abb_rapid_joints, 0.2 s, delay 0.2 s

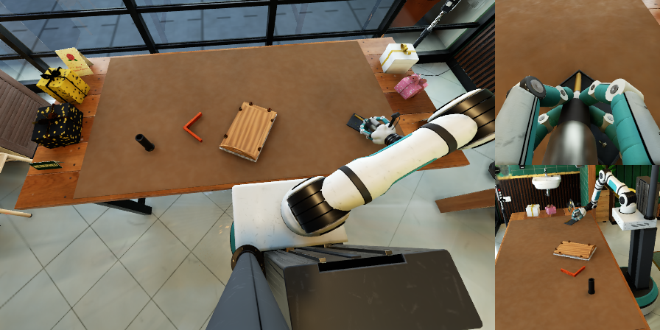R joints 68 61 92 90 58 0, 483 -487 59, 88 9 -47, -35 -56 -75, 20, tips 0 -22 143, 17 -6 141, 9 12 140, -11 13 141, -19 -7 142. Torso joints 675. Base. Camera -2 178 837, 38 -4 -92, -10 -100 0
MoveAbsJ [68.3,60.7,92.1,90.1,57.6,-0.1], vmax, fine, tool0;
g_MoveTo 20.0;
Set_thumb [0.0,-21.5,143.4];
Set_index [16.9,-6.3,141.2];
Set_middle [9.4,12.2,140.3];
Set_ring [-10.6,13.4,141.4];
Set_little [-18.7,-6.5,142.5];
Set_torso [675.0];
Set_base [0.0,0.0,0.0];

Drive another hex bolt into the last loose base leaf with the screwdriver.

MoveAbsJ [67.9,61.1,91.5,90.3,57.3,0.2], vmax, fine, tool0;
g_MoveTo 5.3;
Set_thumb [-2.0,-2.5,132.4];
Set_index [-5.1,-1.0,126.6];
Set_middle [-2.4,-4.8,125.3];
Set_ring [2.4,-5.6,125.5];
Set_little [7.3,-1.6,123.6];
Set_base [0.1,0.0,0.0];
